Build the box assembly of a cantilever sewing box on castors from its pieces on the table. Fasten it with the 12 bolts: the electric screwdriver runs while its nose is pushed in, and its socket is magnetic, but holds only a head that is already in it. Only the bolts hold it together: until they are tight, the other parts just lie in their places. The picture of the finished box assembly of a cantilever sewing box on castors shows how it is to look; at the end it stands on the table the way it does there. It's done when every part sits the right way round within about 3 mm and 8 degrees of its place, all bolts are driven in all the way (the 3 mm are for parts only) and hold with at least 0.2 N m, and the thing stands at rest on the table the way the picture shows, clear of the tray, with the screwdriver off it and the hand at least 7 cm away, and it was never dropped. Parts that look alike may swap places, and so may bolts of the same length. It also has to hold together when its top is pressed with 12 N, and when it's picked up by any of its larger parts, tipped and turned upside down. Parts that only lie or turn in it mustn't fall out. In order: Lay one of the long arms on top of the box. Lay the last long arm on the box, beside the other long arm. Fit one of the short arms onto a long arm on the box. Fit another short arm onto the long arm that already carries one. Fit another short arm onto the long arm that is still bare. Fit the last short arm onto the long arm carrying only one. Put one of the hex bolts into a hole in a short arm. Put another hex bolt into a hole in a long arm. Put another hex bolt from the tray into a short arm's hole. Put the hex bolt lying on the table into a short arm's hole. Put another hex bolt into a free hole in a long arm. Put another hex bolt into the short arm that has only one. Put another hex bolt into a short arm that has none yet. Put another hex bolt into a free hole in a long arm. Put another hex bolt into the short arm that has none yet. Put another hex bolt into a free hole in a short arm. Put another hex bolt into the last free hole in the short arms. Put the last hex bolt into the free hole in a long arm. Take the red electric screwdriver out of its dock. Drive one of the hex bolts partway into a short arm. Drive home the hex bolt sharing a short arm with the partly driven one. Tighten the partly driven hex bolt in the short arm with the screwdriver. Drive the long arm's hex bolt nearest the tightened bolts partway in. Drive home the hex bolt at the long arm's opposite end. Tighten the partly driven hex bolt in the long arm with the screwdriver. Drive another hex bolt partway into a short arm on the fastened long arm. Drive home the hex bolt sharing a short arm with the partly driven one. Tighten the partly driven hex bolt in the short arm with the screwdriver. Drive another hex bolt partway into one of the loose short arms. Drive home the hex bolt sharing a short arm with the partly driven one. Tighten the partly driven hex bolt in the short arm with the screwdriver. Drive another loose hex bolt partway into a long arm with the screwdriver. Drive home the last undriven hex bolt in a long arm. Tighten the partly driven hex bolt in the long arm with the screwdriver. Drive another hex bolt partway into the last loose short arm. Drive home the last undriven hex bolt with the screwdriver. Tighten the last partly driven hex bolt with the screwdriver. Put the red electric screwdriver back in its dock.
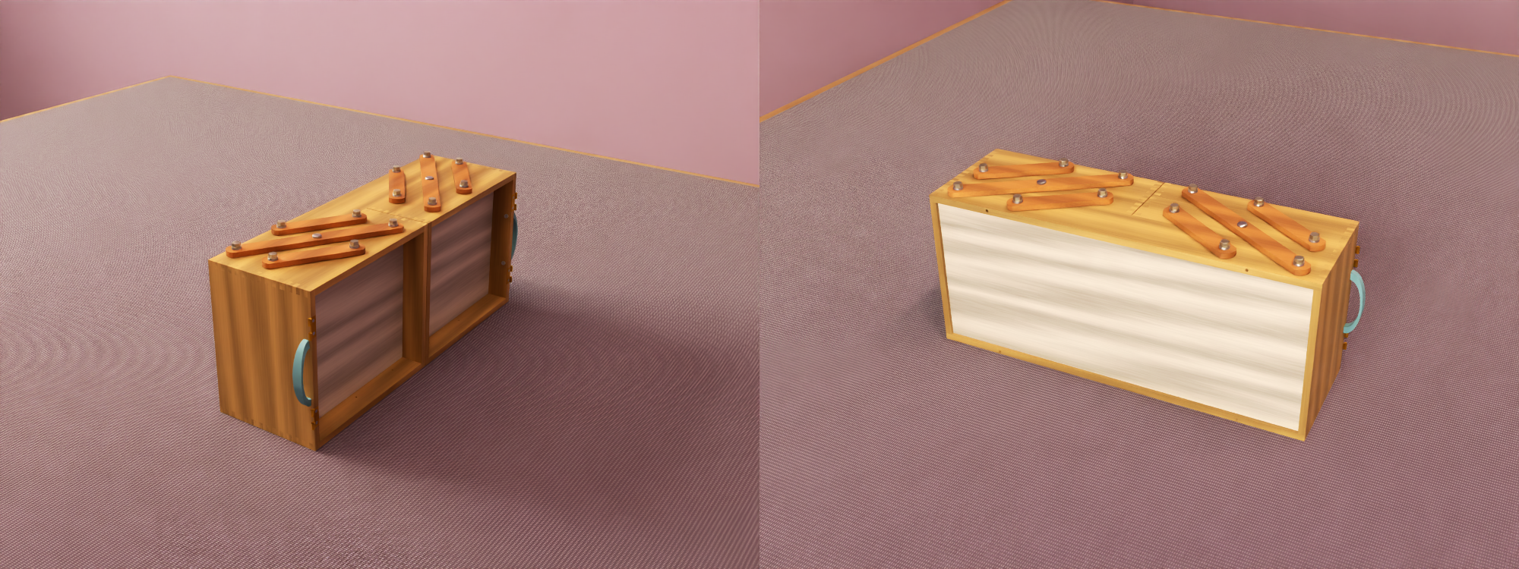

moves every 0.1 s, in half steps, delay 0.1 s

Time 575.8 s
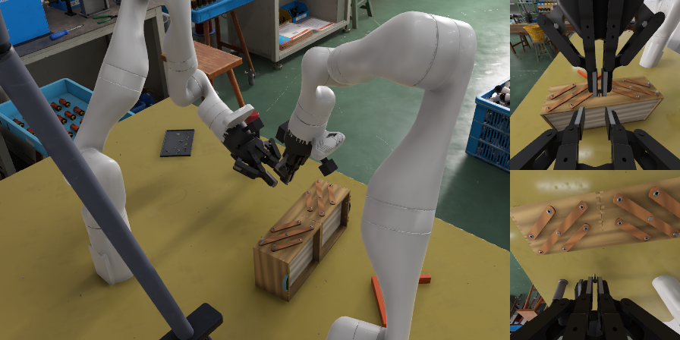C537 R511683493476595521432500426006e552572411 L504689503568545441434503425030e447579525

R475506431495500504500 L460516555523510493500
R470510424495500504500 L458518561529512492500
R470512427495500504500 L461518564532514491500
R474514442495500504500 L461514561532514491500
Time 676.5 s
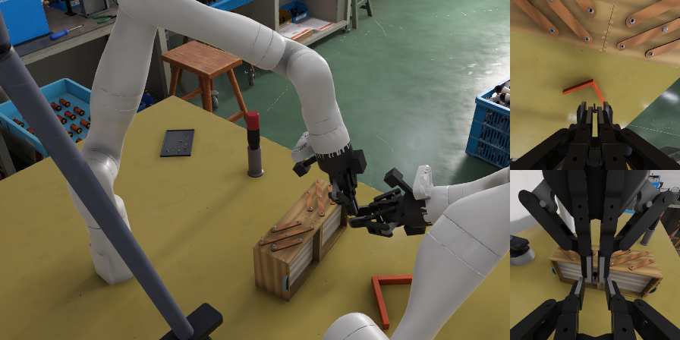C537 R546689464417544533537500593030e595588398 L542684466529595486538502592006e452567474

R508500496 L473498499
R515502494 L454498495503500500500
R520504493 L436502489504500498500
R522504491 L424506485505500496500
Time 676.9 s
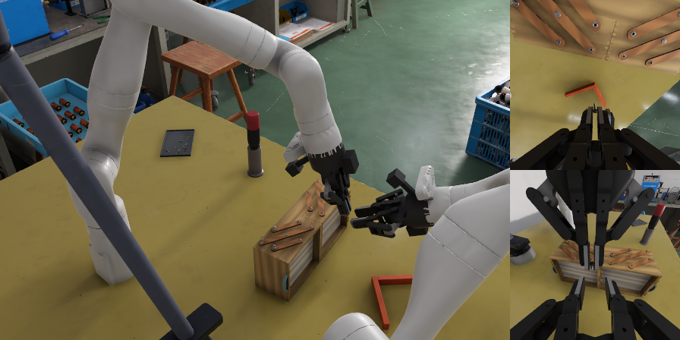C537 R548689463417544533537500593030e596588398 L537684465529595486538502592006e448565474

R522504491 L417512484
R516504495 L421514482504500498500
R510502497 L437518487504500498500
L457518490
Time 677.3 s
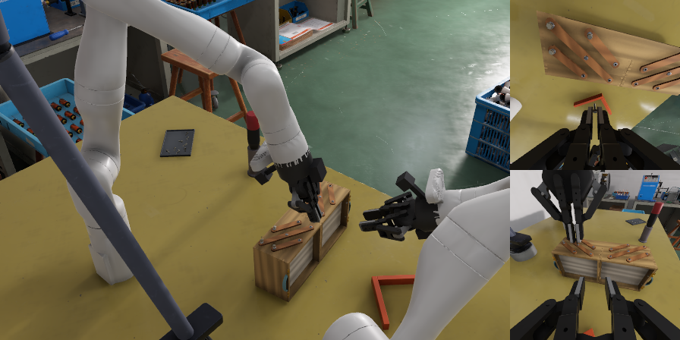C537 R552690462417544533537500593030e598590397 L521686462531594489538498593006e435561472

L475514496
L490510497
hold
L500504500
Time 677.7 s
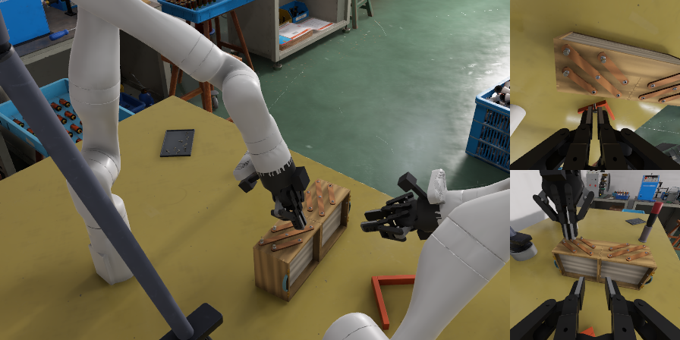C537 R553690462416544533537500593030e598590397 L514689461532594490538497592006e431560472

hold
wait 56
L500502500
L500506500
L500512500
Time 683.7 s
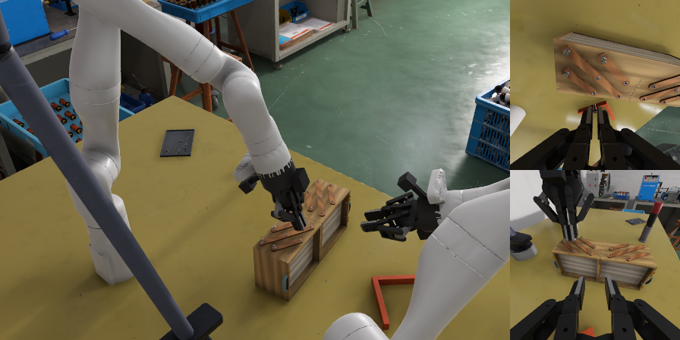C537 R553690462417544533537500593030e598590397 L514689461532594490538497592006e432560472

L500514500
L500516500
L500516500
L500514500
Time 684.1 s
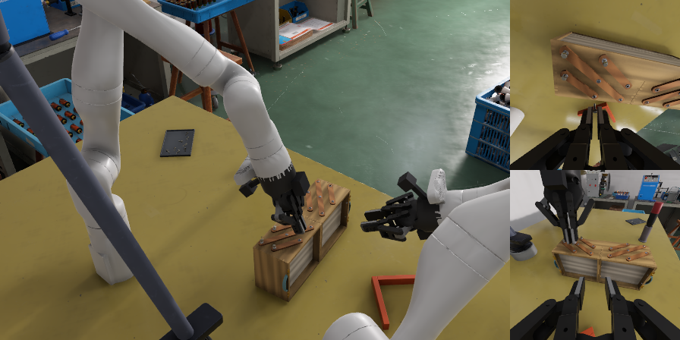C537 R553690462417544533537500593030e598590397 L514692461532594490538497592006e434561472

L503514500501500498500
L503514500
L500514500
L500512500
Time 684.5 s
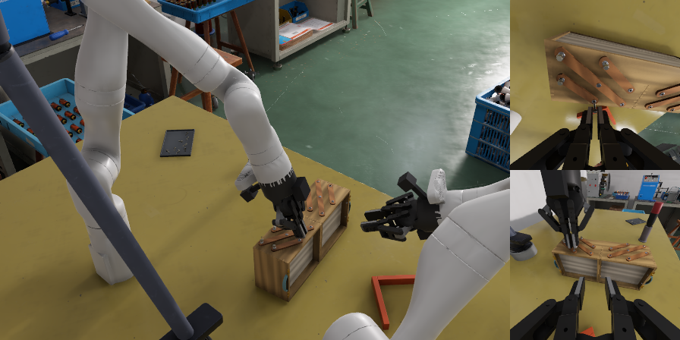C537 R553690462417544533537500593030e598590397 L515695461532594491538496592006e437562472

L500508500
hold
hold
hold
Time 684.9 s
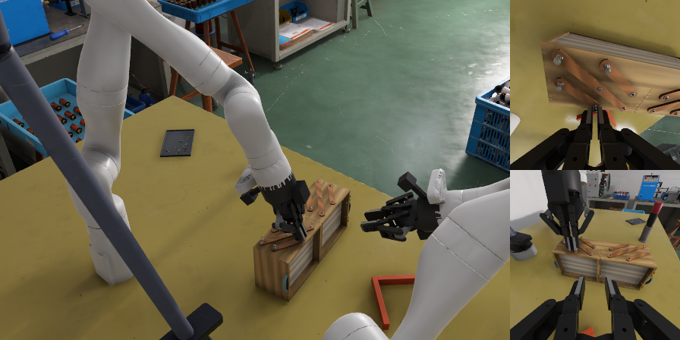C537 R553690462417544533537500593030e598590397 L515697461532594491538496592006e438562472

Le500500513
hold
hold
hold
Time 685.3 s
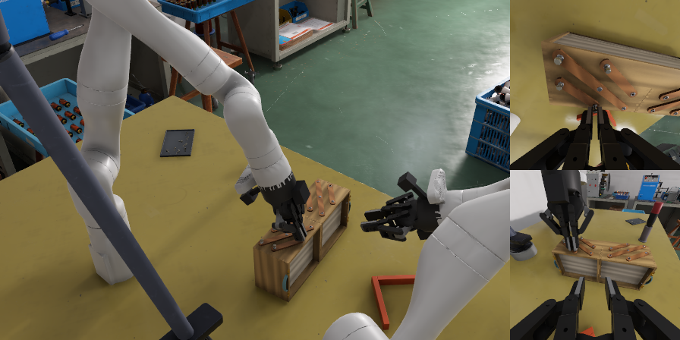C537 R553690462417544533537500593030e598590397 L515697461533594491538496592006e438562473

hold
hold
hold
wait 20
L500500500499500502500
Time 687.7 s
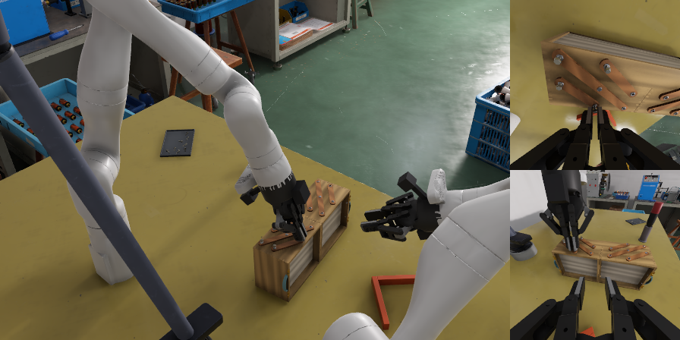C537 R553690462417544533537500593030e598590397 L515697461532594491538496592006e438562473

hold
L500500500499500502500
hold
hold
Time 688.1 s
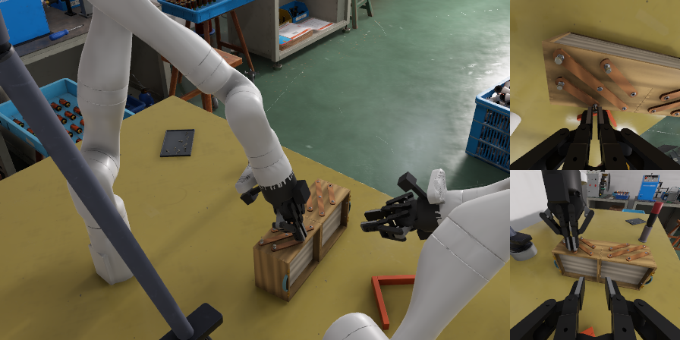C537 R553690462417544533537500593030e598590397 L515697461532594490538497593006e438562474

hold
hold
hold
hold
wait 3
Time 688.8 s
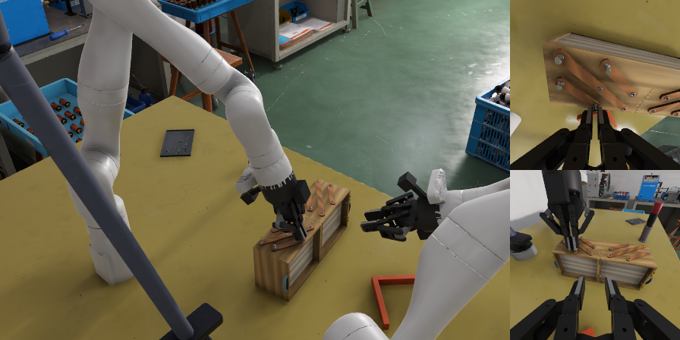C537 R553690462417544533537500593030e598590397 L515697461532594490538497593006e439562474

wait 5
L500500500500500500515
L500500500500500500507
hold
hold
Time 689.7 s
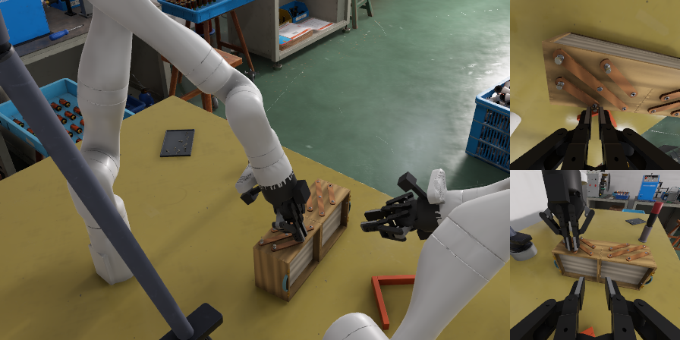C537 R553690462417544533537500593030e598590397 L515697461532594490538497593014e439562474

hold
hold
hold
hold
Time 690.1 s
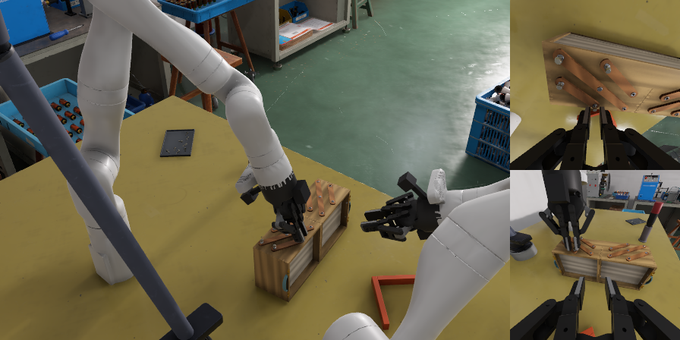C537 R553690462417544533537500593030e598590397 L515697461532594490538497593014e439562474

hold
hold
hold
hold
